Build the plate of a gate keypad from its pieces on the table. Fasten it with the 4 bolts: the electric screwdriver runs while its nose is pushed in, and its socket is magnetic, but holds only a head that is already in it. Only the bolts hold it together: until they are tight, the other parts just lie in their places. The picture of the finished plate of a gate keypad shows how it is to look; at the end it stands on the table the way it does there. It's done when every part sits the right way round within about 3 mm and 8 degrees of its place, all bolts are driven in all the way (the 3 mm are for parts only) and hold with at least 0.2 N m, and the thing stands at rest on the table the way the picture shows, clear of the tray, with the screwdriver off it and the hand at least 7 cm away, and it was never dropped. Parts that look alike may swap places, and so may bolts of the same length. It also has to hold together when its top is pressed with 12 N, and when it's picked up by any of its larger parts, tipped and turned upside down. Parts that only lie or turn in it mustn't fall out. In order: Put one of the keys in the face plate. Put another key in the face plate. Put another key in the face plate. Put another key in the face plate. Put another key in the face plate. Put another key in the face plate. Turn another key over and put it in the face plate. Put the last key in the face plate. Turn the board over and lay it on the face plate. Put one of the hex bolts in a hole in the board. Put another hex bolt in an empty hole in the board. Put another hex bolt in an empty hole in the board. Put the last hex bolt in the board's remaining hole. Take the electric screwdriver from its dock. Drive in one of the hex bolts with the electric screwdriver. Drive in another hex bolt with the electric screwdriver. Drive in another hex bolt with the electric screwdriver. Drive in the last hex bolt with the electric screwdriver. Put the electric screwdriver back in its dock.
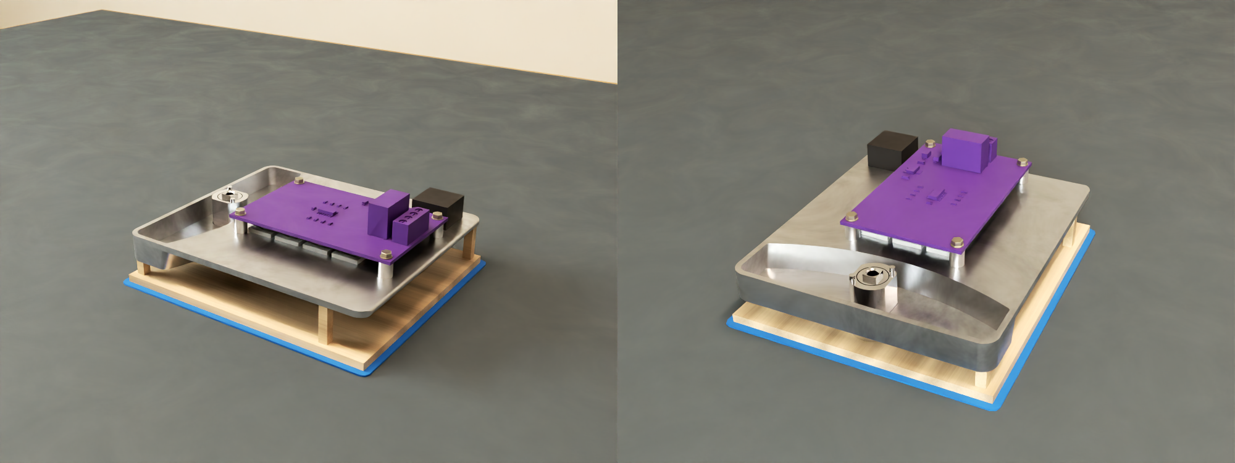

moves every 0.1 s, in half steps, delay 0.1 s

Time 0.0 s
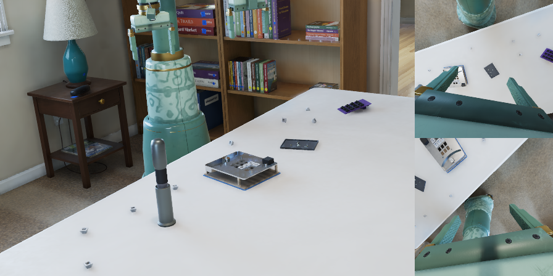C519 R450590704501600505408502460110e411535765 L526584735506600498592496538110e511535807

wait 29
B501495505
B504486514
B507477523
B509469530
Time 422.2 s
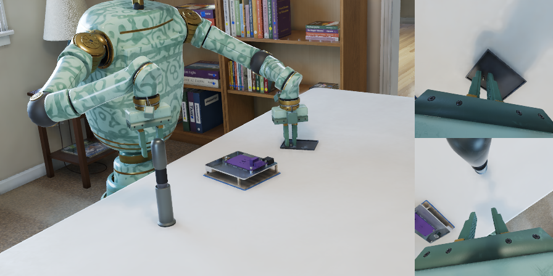C519 R452638617500600505408502460033e384605627 L554674713504600496600496509014e540622784

hold
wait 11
L497498501500500500496
hold
L500500500500500500497
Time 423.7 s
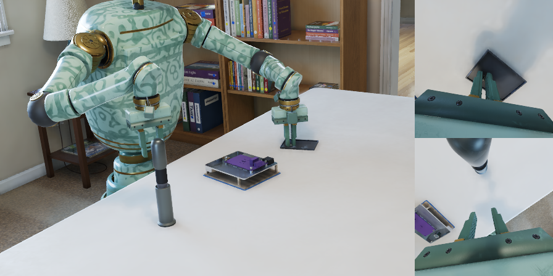C519 R452638617500600505408502460033e384605627 L554673713505600496600496509009e540622785

L500500500
hold
hold
L499500502500500500497
hold
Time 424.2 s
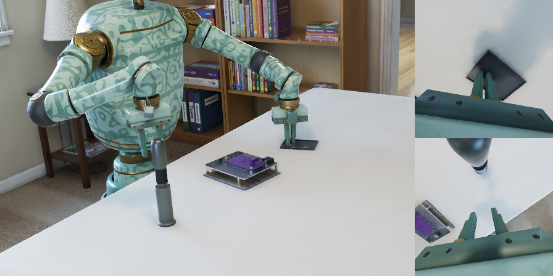C519 R452638617500600505408502460033e384605627 L554673713504600496600496509006e540622785

hold
L500500500
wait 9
L500494504501510498500
L501488507501524498500
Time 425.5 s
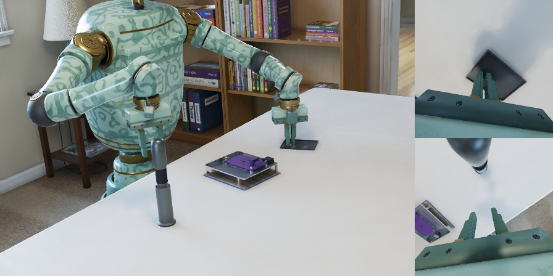C519 R452638617500600505408502460033e384605627 L554673713505600496600495506006e541622785

L503488508500548500500
L503492508500570500500
L503498508500574500500
L503502508500568500500
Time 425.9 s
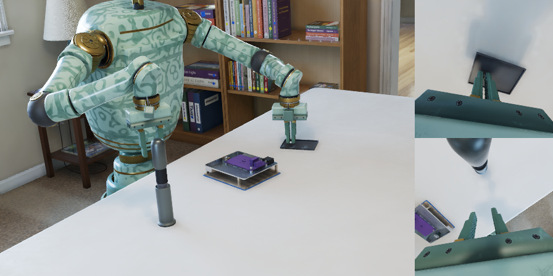C519 R452638617500600505408502460033e384605627 L554672715503600494592495462006e541621786

L502506505500550500500
L503508503500530500500
L501506503500514500500
hold
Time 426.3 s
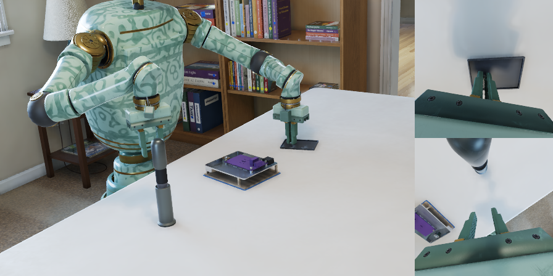C519 R452638617500600505408502460033e384605627 L555673717501600494579496439006e540622787

hold
hold
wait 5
L500500500500500500507
hold
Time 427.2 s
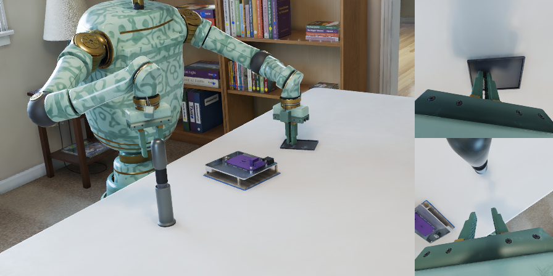C519 R452638617500600505408502460033e384605627 L555673717501600494579496439011e540622787

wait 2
L499498502
L500494500
L498490499503500497505
L496488498509500493500
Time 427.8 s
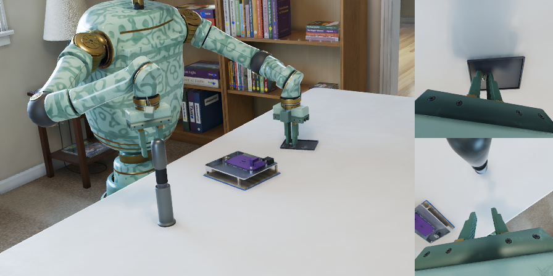C519 R452638617500600505408502460033e384605627 L555673717501600494579495439015e541622786

L496488498521500485507
L494490498538500472500
L496492498553500461507
L498492499559500457500
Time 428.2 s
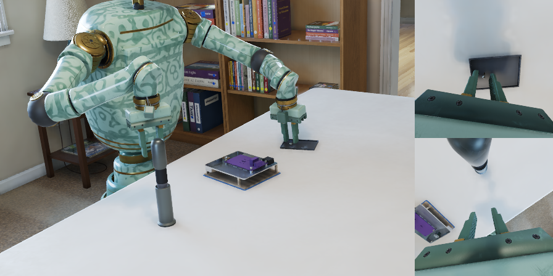C519 R452638617500600505408502460033e384605627 L554671716516598515579496438033e540617774

L499492497557502457500
L499492497551502461500e461466397
L501492498542500468500e461464412
L501486498526500478500
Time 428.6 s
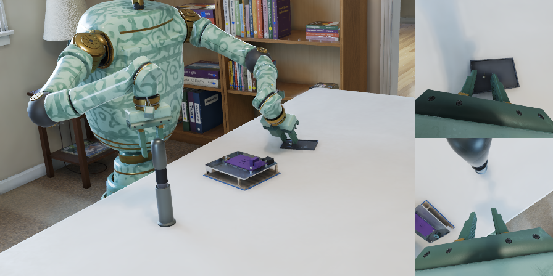C519 R452638617500600505408502460033e384605627 L553671714543576549577498436032e532611753

L496488498513500490500
L498492499
L498498499501500498500
hold
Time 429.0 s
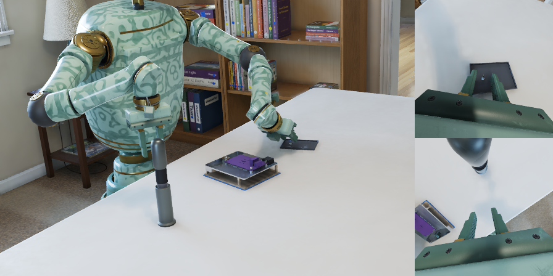C519 R452638617500600505408502460033e384605627 L553669714548568556577498436032e530609749

hold
hold
hold
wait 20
L499500502500500500481e501492498
